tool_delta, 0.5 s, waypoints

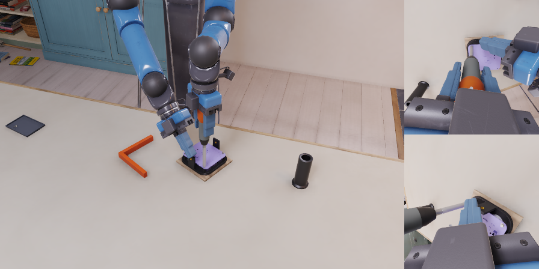R -33 730 829, 46 71 -53, -78 61 14, 0. L 6 626 818, 0 100 -1, -51 1 86, 37. Base. Camera 807, 0 62 78, 100 0 0

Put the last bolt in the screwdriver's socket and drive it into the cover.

R512487478499500499500 L494506461505504500490
